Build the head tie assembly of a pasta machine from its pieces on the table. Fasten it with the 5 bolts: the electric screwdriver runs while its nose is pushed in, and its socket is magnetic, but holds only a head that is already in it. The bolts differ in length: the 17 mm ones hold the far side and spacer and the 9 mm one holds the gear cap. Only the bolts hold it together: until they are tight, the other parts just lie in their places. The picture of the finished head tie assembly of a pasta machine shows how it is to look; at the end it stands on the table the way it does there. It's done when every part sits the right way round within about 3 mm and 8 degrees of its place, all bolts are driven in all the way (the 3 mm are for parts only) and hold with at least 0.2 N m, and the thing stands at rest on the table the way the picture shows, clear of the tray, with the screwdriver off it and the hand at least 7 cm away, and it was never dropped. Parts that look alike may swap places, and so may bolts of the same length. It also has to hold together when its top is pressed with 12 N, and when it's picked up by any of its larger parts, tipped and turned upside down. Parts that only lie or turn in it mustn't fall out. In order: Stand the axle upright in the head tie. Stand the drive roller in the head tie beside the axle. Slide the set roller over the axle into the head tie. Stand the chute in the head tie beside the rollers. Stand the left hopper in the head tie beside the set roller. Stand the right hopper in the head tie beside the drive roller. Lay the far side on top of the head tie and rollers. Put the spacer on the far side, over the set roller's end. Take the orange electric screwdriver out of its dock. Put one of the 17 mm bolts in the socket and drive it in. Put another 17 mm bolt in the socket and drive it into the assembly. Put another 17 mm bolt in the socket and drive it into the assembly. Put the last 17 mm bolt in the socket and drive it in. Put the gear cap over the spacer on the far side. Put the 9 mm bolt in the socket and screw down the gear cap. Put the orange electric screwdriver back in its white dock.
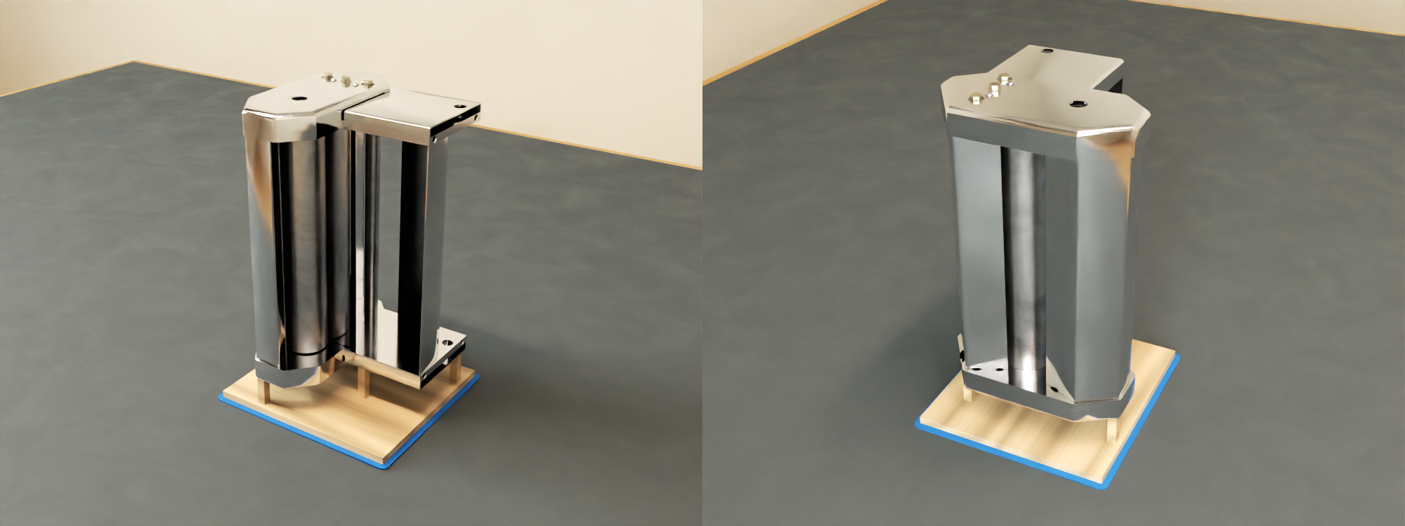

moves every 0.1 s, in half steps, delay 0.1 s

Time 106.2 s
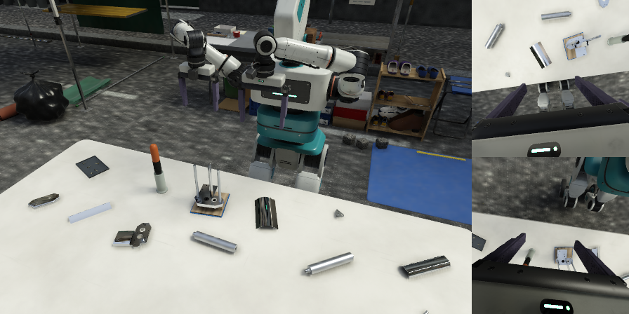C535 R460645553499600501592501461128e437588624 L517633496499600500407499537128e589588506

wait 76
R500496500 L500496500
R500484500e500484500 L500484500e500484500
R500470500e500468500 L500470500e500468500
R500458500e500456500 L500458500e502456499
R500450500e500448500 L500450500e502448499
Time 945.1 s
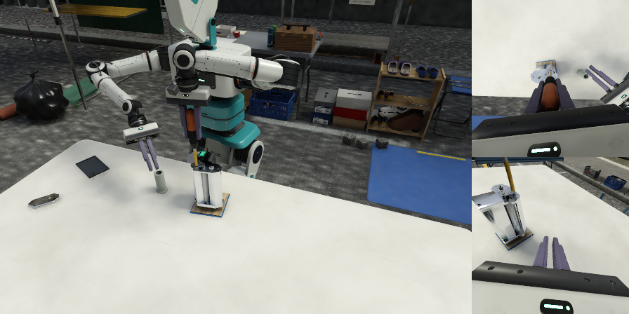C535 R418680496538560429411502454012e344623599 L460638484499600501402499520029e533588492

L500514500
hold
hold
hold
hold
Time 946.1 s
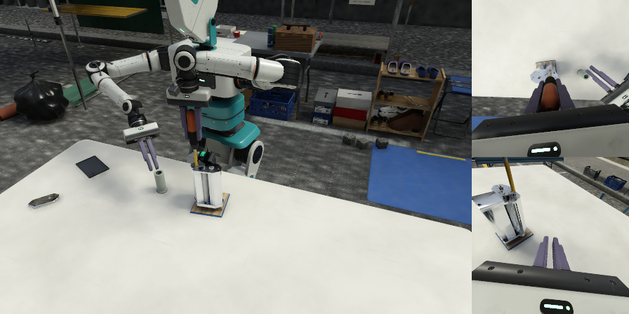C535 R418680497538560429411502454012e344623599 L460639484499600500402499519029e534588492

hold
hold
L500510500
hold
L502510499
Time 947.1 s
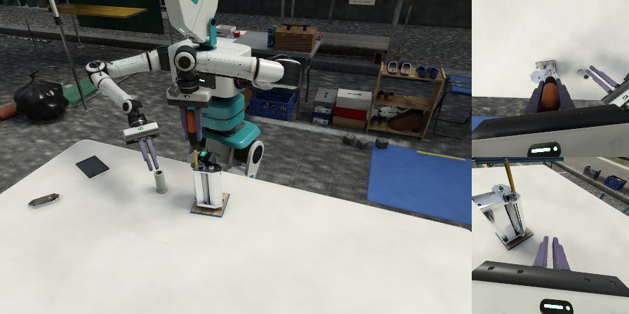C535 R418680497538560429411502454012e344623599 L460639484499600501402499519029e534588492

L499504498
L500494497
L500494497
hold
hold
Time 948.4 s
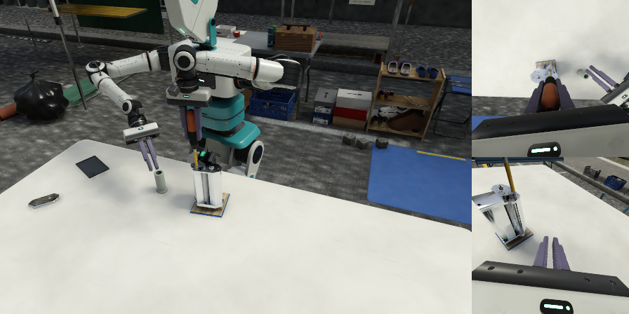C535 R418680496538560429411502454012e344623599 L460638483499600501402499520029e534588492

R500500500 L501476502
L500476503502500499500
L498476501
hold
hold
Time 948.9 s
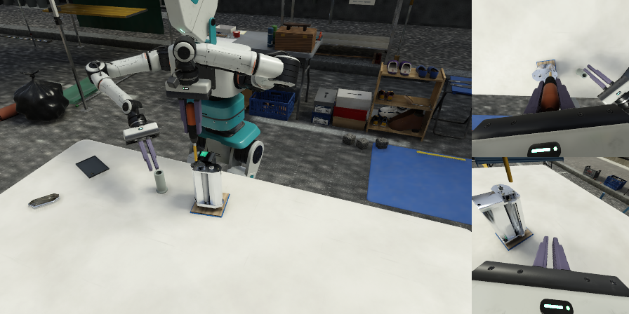C535 R418680496538560429411502454012e344623599 L461632483499600501402499519029e533586493

L501498502
hold
L500498500
hold
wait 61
R498486501 L497484500500500503500
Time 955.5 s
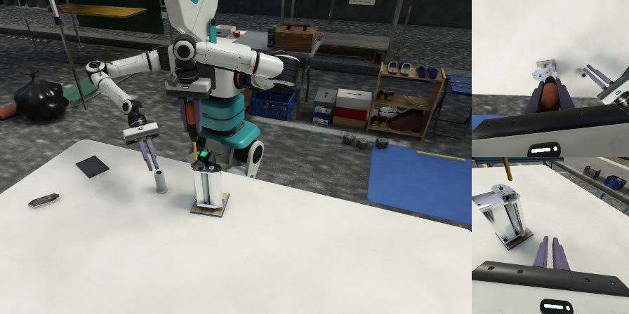C535 R418680496538560429411502454012e344623599 L461631483499600501402499519029e533586493

R498466504 L490464498499500508500
R498444504e498456504 L473458499499500517500
R501426502 L455470500498500523500e503492503
R503416500e501440504 L443484499498500525500
R501414502 L435494498498500525500
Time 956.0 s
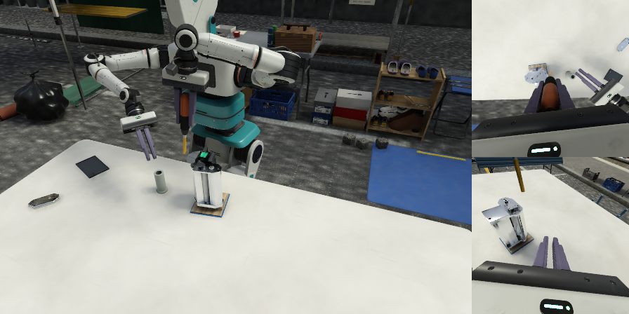C535 R418666497538560429411502454012e343615600 L453624483485599500403485519029e533583494

R499414498 L442494497498500523500
R500432500 L459496498500500516500
R500446497 L476496500499500508500
R499460498 L490498501
R499476498e504482502
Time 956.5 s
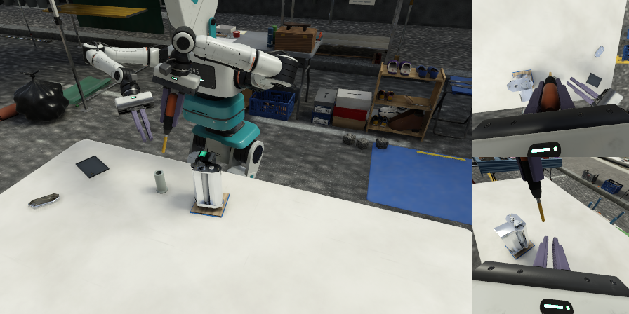C535 R417646497538560429411502454012e344603602 L442623482470595499406471520029e531585493

R499492498
hold
R500500500
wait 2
R502500499 L502498499 B499500503
R506500498 L507498496500498500500 B499500509
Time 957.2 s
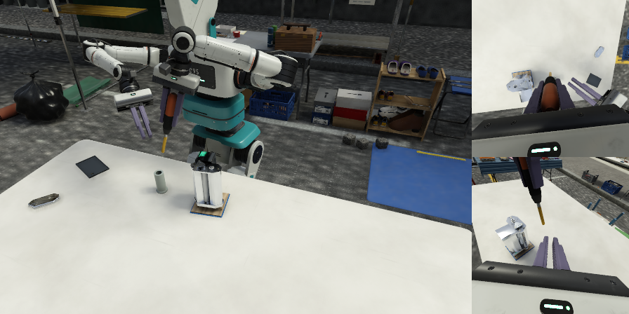C535 R417645497538560429411502454012e345601602 L442623482470595499406471520029e531585493

R513500494500496500500 L516498497500496500500 B499500515
R519500491 L520498496501496502500 B498500521
R522500492500496500500 L522498494501496502500 B497500526
R520498493498494501500 L524496497500494500500 B496500532
R520500493498494501500 L523496499499494498500 B496500538
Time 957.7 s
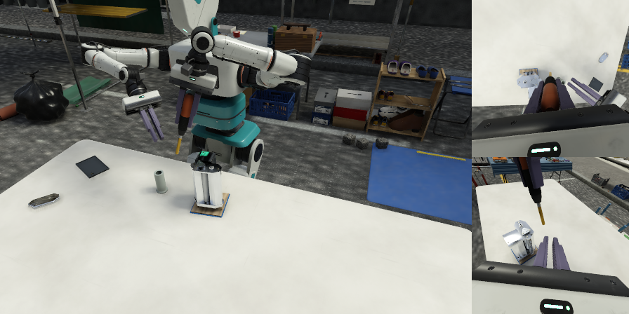C535 R431645492545560434417502444012e347601592 L456623480470595496405470509029e542587498

R520500493500496500500 L523498499500494500500 B496500543
R519500494500496500500 L523500499500496500500 B495500548
R520500496500494500500 L521498500500496500500 B494499553
R519498497500494500500 L520496501500496500500e516498510 B494499557
R517498498500496500500 L518496503500496500500 B494500562
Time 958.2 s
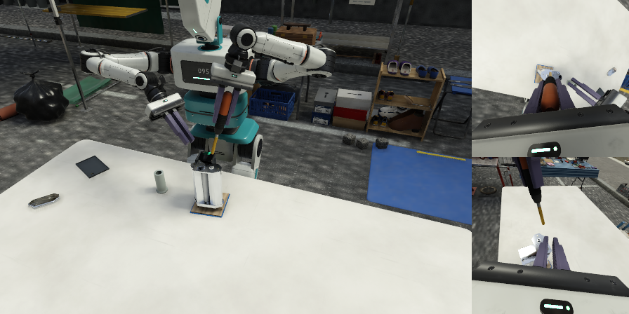C535 R459645487560560446432502426012e356601568 L487623482472595489405471486029e566588516

R517500498500498500500 L518498503500496500500 B493500566
R518500500500496500500 L518500503500496500500 B492500569
R515498503 L514498504 B492499572
R511500504500498500500 L512496505500498500500 B492499575
R510500502500498500500 L510498505500496500500 B492499578
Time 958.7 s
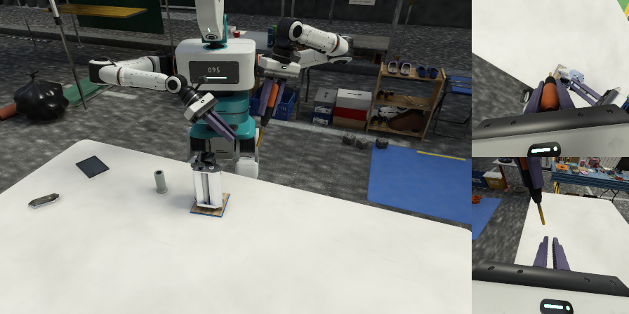C535 R497644492573560467457502410012e374601540 L525623495476595482414470459029e591588550

R510500502 L510498505 B492500580
R508500503499498498500 L510498505 B492500581
R507500502 L507498505500498500500 B491499582
R504498502500498500500 L501498504 B491499582
L501496504 B491499583
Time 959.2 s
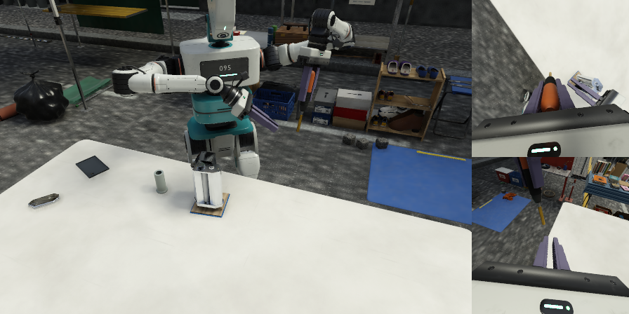C535 R535645511580560492489502401012e403601517 L560623523483595475432470433029e605589595

B491499583
R501500502 L501498502 B491499582
R498500501 L498498501 B492500581
R496500498 L497498500 B492500580
R496500495 L497498497 B492499578
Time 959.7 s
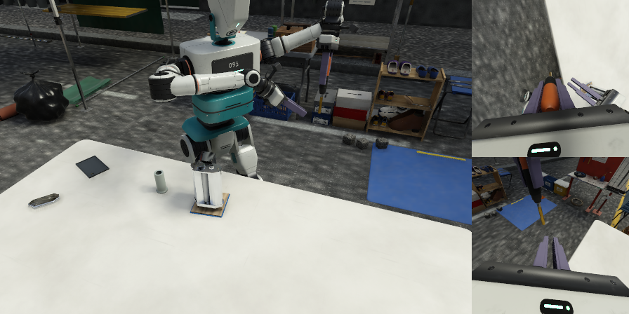C535 R564645540578560518521502402012e437601503 L584623559492595471457470415029e604590642

R495500494500502500500 L495498494502502499500 B492499575
R493498492 L494498490 B492500572
R493500492500502500500 L496498490500502500500 B493500569
R495500491500504500500 L496498490 B493499566
R494500490 L495498488500504500500 B494499562
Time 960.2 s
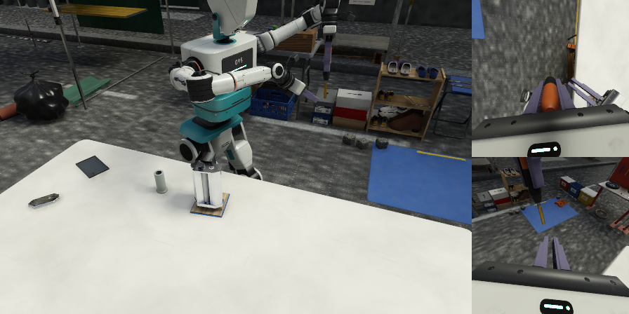C535 R580645570570560538547502411012e468601501 L594623594501595470481471406029e590589679

R491498487499502498500 L495498485 B494500557
R493500485500504500500 L497498484500504500500 B494500553
R495500485500504500500 L497498484500504500500 B495500549
R494500484500504500500 L497498481499504498500 B496500543
R494500481500504500500 L497498479499504498500 B496500538
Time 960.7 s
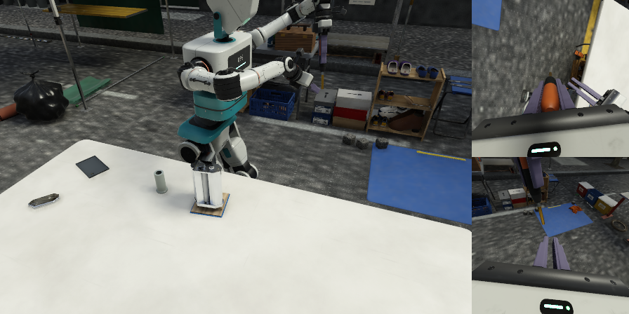C535 R585644591563560550561501421012e490601503 L595623618506595471498471404029e574588702

R493500480500504500500e482494492 L497498479500504500500 B496500532
R493500480500506500500 L497498479500504500500e503490482 B497500527
R494498478500506500500 L499498477500506500500 B498500521
R494500478500504500500 L500498479500506500500 B499500515
R494502478500504500500 L499498477500504500500 B499500509
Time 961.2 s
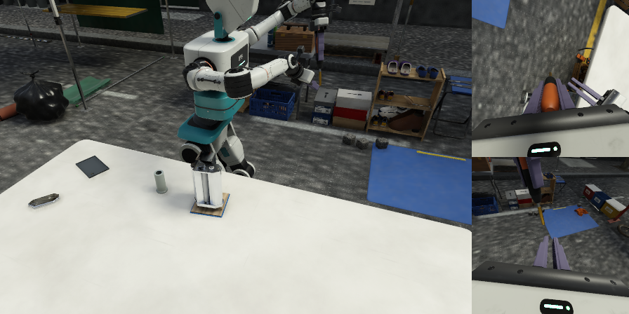C535 R585644599560560553566501425012e498600504 L593623626508595471503471404029e564586711

R494500478500506500500 L500498476500504500500 B498500503
R493500480500506500500 L499498477500506500500 B492500500
R494500484 L498498483 B482500500
R495498494 L495496494499502498500 B469500500
B458500500
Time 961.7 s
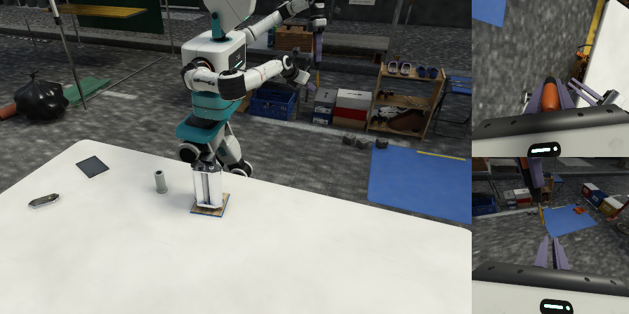C535 R580645597561560552564502423012e493601503 L589623623506596471501471404029e561586709

R497496500 L496496501 B449500500
R499498498 B442500501
L498498501 B439500501
B438500500
R500500500500502500500 L500498500 B440500500
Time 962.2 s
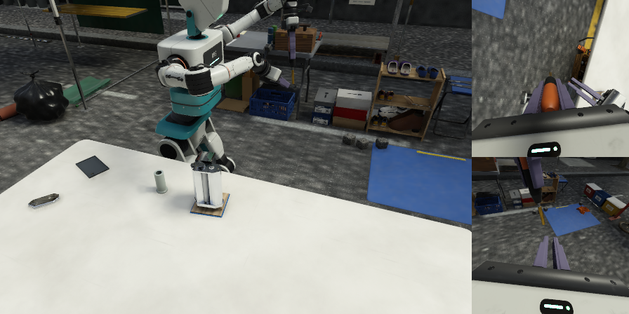C535 R551644608561560552564501423012e466601514 L560623635507595470500470404029e534586719

B444500500
B451500500
B459500500
B470500501
B482500501
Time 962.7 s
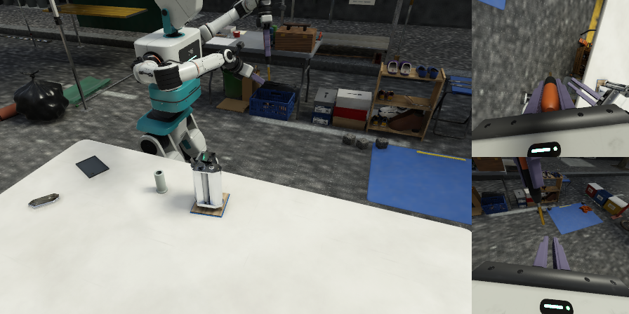C535 R524644618562560551563501422012e438601524 L533623644507595470500470405029e506586730

B494500499
R500502494 L503500495 B502500492
R497502484500502500500 L501500483501504502500 B507499481
R492500470500506500500 L497498469501508502500 B510499469
R487500461500510500500 L495498457502510499500 B513500458
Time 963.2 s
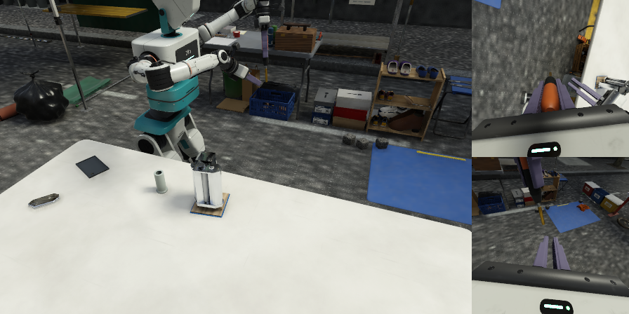C535 R522644611564560548559501419012e430601524 L532623638505595470495471405029e506585727

R486500462502510499500 L495498457500510497500 B515500448
R485500468500508500500 L493498461499508498500 B518499439
R482500470501508502500e472496492 L488498465498508501500 B520498433
R483500475501508502500 L489498469500506500500 B522498428
R487500482500506500500 L493498480499504498500 B523499426
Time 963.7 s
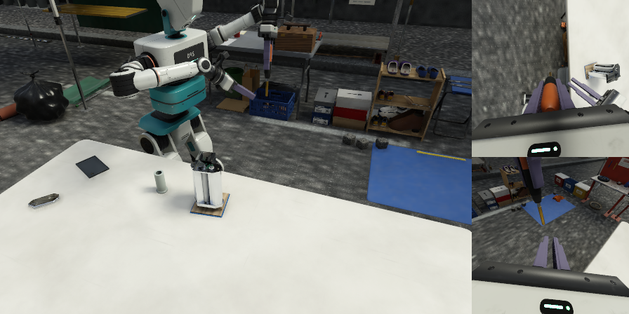C535 R512644573576560526531502405012e402602515 L531623594495595471466471411029e528584690

R492500491 L495498488499504498500 B523499426
R496500495 L497498497 B522498427
R500500500 B521498431
R504500505 L502496506500498500500 B519499437
R513498512500496500500 L510496515498496501500 B516499445
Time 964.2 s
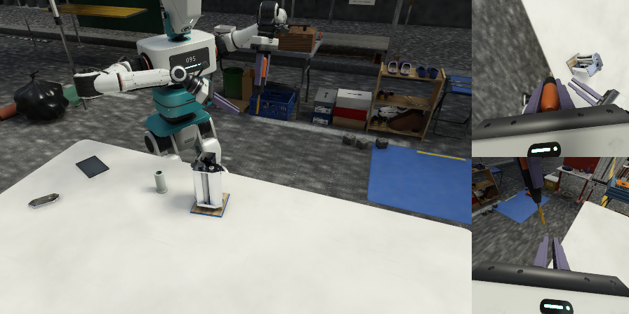C535 R496645538580560502502502400012e372602515 L519623554488596473441471425029e544584645

R520498517500494500500 L517498522498494501500 B514499454
R524500519500492500500 L521498524500492500500e509498529 B511500465
R530500519498492501500 L526498527500492500500 B507500477
R535498522498492501500 L530498532500490500500 B503500489
R535498525500490500500 L530496535500490500500
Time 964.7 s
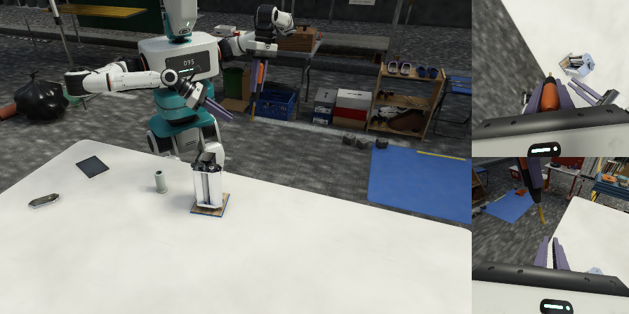C535 R491645528580560496494501400012e363602517 L516623542485595474436471429029e550584626

R528500520500490500500 L525496529500492500500
R517500514 L516498518500494500500
R508500506499498498500 L507498508
R503500503e501494502 L503498503
hold
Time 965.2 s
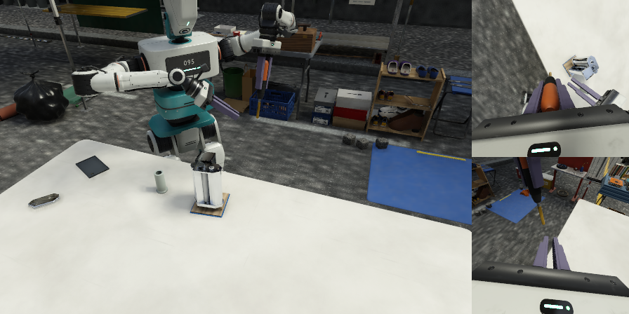C535 R497645532580560500500501400012e370601516 L521623547487595473440471426029e553585631

hold
hold
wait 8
R494502500500500500540
R468506496501502502540
R440512491504506505540
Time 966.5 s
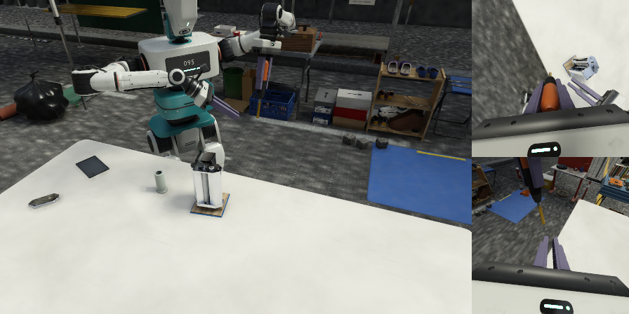C535 R497645532580560500500501400012e369601516 L521623547487595473440471426029e553586631

R419518486504508507540
R409522484504508507540
R408524485505508509540e413512531
R408526485505510509540
R406526483505510509540
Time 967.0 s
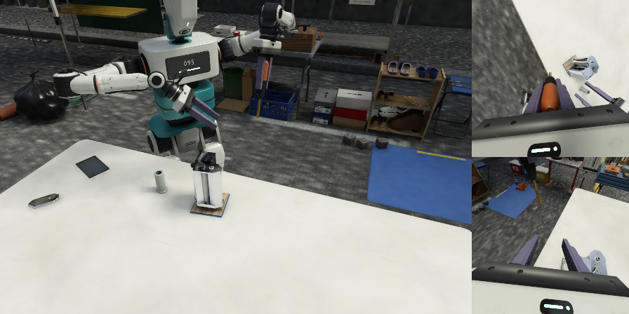C535 R475650528576564497492504400072e349605522 L521623547487595473440471426029e553586631

R403526483506510510536
R402526482506510510500
R402526482505510512500
R404524480505510512500
R405522476506512510500
